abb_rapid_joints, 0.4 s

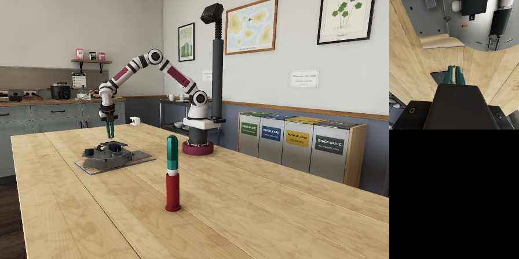R joints 20 42 89 -39 61 -106, 397 -224 100, -13 -28 -95, 99 -12 -10, 6. Camera 809 1027 377, -60 -78 -19, -80 61 1
MoveAbsJ [20.1,42.3,88.7,-39.1,61.5,-106.3], vmax, fine, tool0;
g_MoveTo 6.3;

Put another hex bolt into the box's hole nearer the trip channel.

MoveAbsJ [23.8,44.9,81.6,-9.9,70.6,-141.3], vmax, fine, tool0;
g_MoveTo 5.3;
